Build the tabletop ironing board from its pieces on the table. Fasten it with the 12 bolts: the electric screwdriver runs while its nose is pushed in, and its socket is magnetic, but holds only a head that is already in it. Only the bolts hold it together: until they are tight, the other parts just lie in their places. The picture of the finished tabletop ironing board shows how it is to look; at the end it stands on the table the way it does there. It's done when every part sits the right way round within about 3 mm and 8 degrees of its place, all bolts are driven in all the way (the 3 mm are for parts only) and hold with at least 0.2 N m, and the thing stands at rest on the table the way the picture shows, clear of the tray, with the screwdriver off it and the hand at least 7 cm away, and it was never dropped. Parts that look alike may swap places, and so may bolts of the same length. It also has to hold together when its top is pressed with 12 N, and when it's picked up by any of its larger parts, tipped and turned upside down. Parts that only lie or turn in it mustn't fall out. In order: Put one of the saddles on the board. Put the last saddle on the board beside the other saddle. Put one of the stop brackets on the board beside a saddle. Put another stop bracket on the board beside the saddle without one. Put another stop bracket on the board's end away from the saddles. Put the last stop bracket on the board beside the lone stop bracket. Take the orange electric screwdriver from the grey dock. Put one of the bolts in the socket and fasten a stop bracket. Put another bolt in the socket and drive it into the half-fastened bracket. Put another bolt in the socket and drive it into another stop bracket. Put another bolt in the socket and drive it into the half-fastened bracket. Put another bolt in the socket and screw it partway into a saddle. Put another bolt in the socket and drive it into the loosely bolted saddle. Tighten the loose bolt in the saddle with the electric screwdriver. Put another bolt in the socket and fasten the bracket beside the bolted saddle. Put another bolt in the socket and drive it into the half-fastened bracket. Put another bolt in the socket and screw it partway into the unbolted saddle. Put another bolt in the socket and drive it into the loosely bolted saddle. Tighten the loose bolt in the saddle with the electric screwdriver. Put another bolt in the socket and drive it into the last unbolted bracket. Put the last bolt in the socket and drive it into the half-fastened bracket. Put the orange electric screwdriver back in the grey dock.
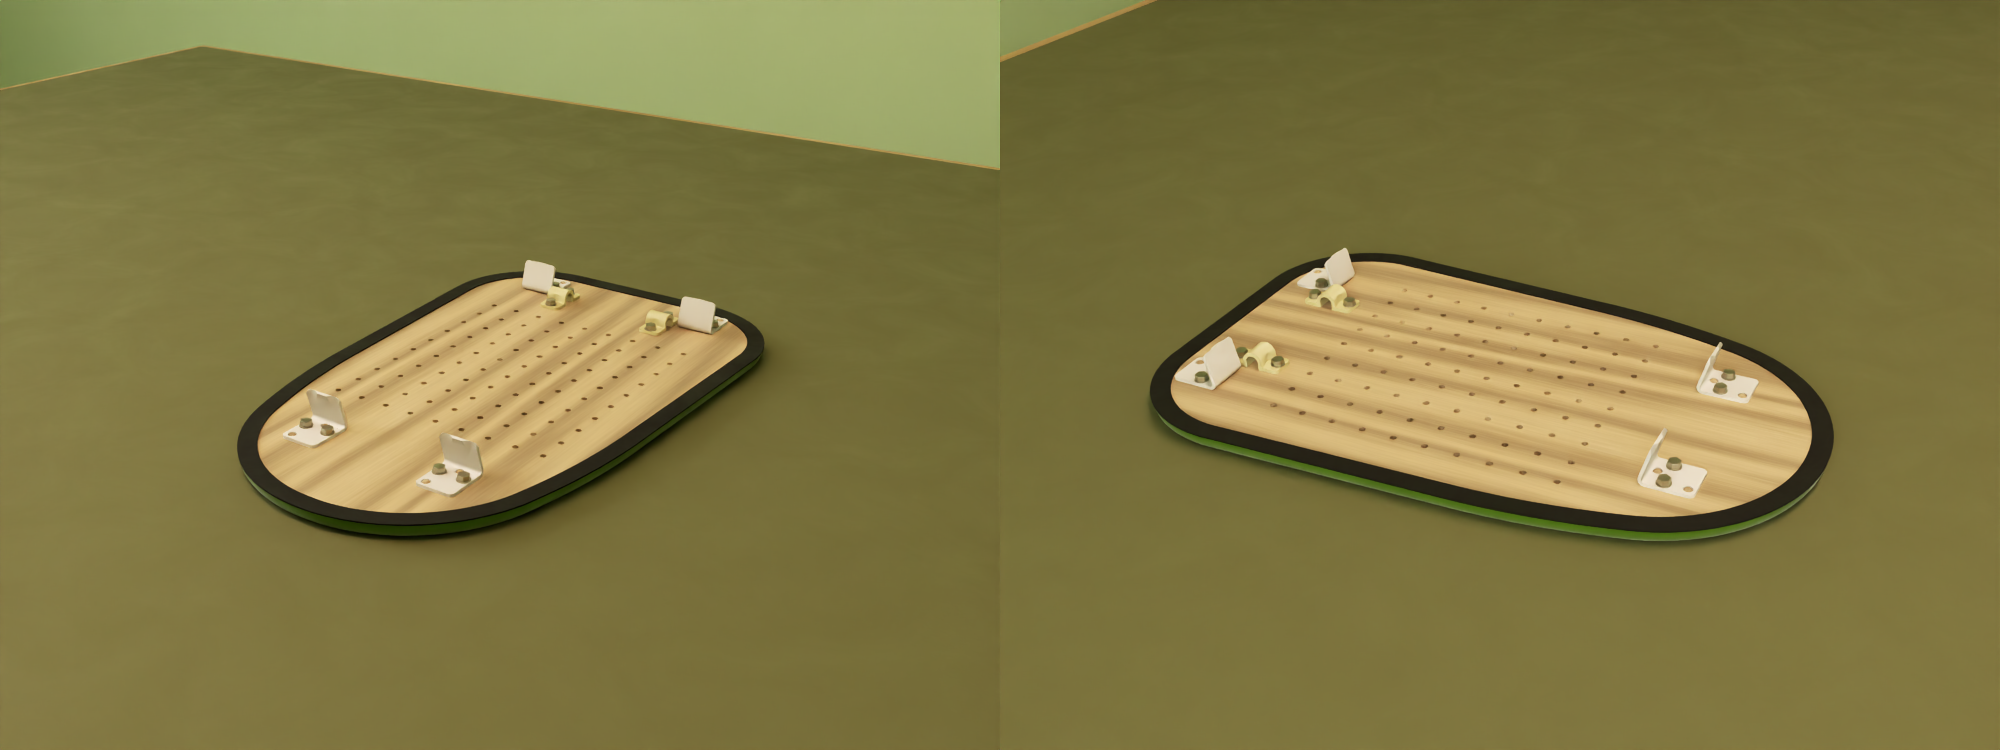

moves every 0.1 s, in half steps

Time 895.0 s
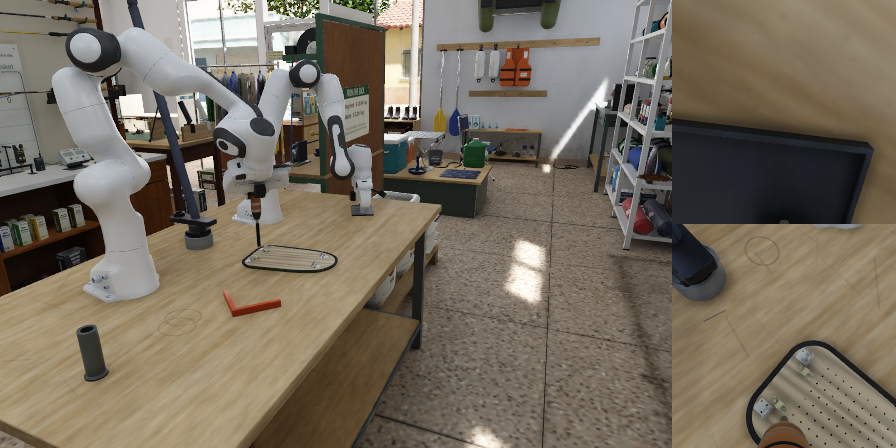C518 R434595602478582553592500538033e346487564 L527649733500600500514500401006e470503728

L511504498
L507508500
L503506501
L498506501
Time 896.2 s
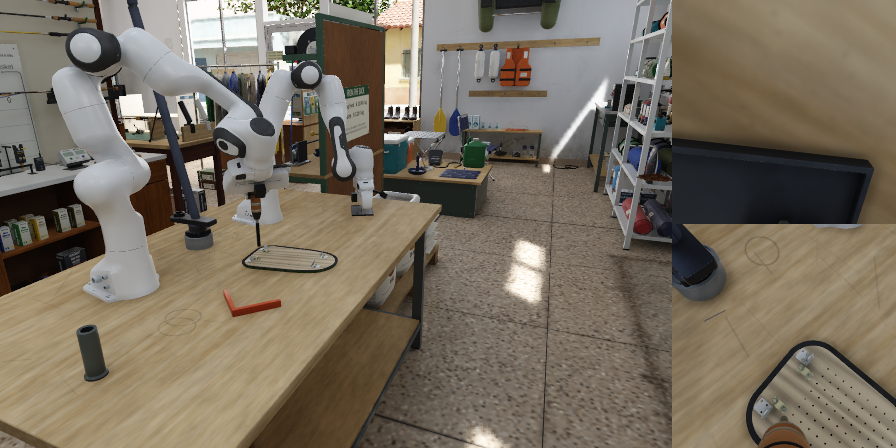C518 R434595602478582553592500538033e346487564 L528650733500600500513500401011e472504729

L499482498
L493482500
L488488500
hold
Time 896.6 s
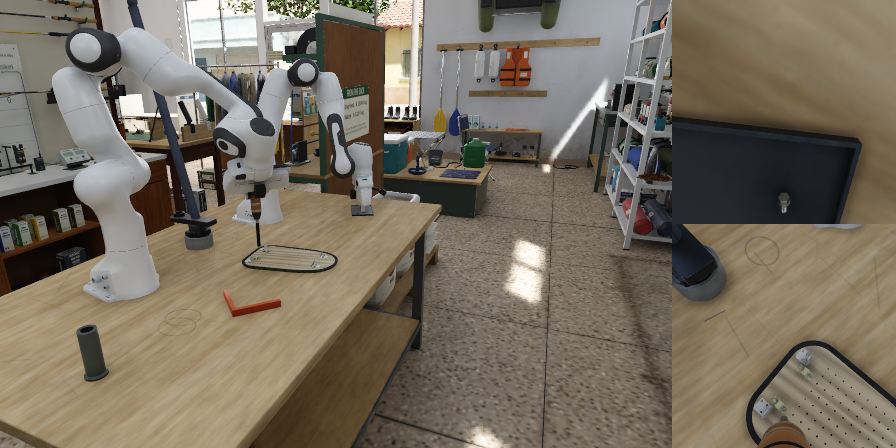C518 R434595602478582553592500538033e346487564 L527647733500600500513500401011e469501728

hold
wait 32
L500500500500500500497
L500506500500502500509
L498512501
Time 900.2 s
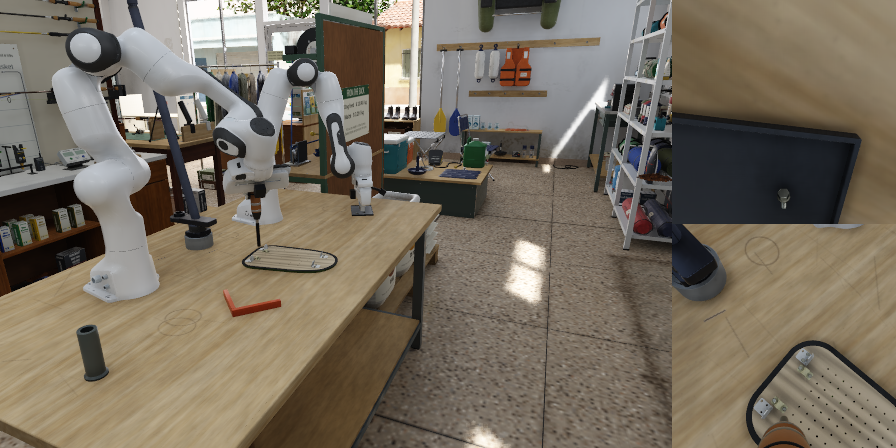C518 R434595602478582553592500538033e346487564 L527647733500600500513500401007e469502728

L498514501
L500512500500500500497
L500508500
L500506500
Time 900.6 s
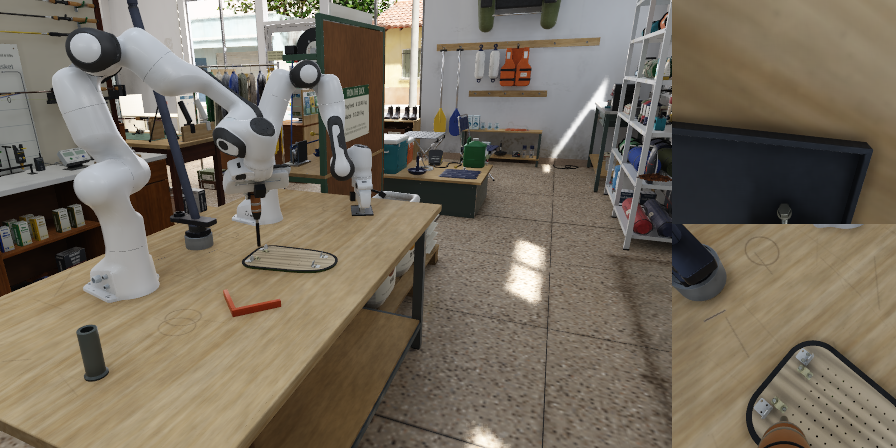C518 R434595602478582553592500538033e346487564 L527650733500600500512500401004e471503729

L500504500500500500504
L499504498
hold
hold
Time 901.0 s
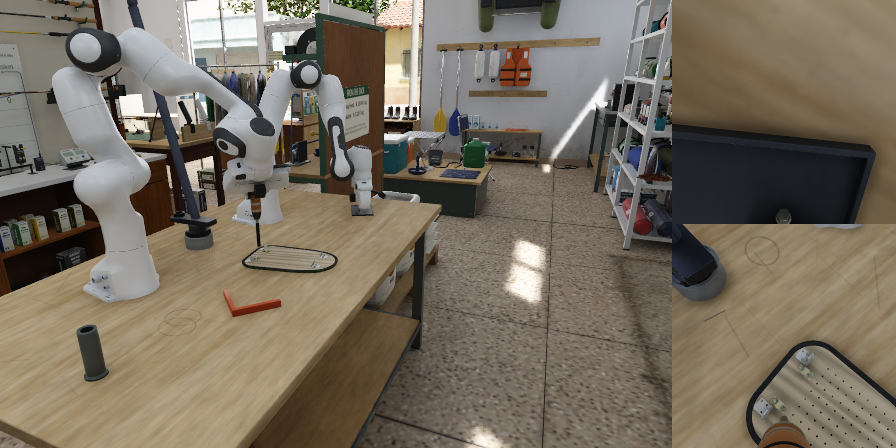C518 R434595602478582553592500538033e346487564 L527651733500600500512500401007e472504729

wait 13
L500500500500500500497
hold
hold
hold
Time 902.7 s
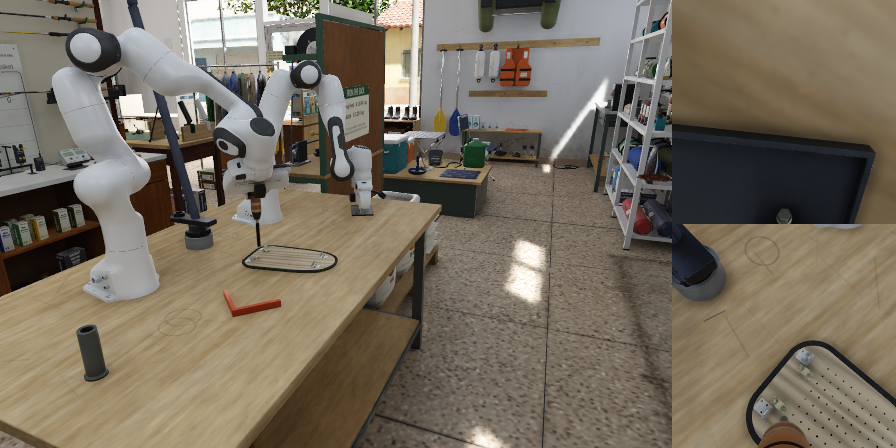C518 R434595602478582553592500538033e346487564 L527651733500600500512500401002e472504729

hold
hold
L501502502
hold
L500504500
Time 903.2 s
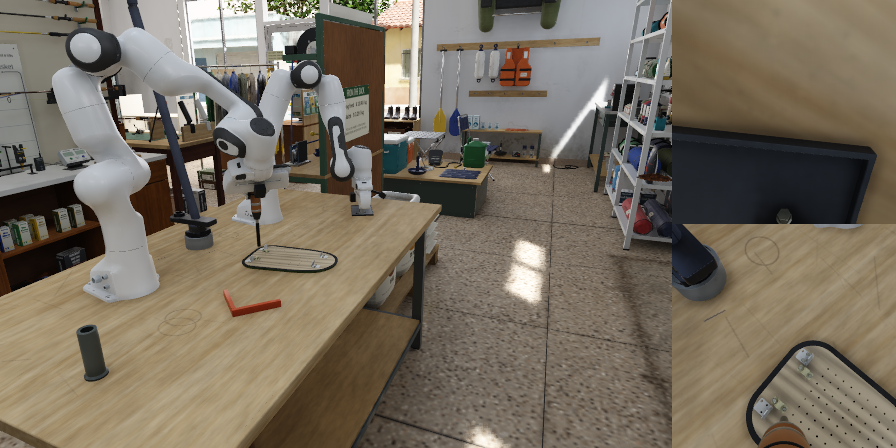C518 R434595602478582553592500538033e346487564 L527651733500600500512500401002e472504729

hold
L499506498
hold
hold
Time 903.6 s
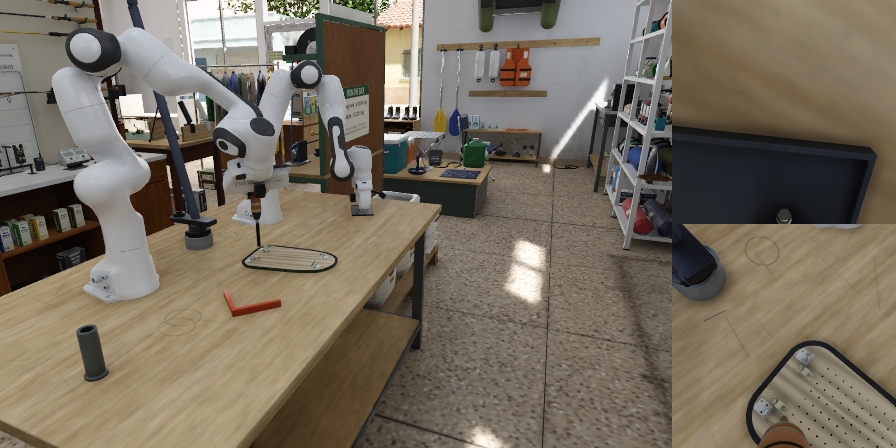C518 R434595602478582553592500538033e346487564 L527651733500600500513500401002e472504729

hold
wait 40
R502496499 L500504500
R502482499 L500486500
R504462500500498500500 L499466498
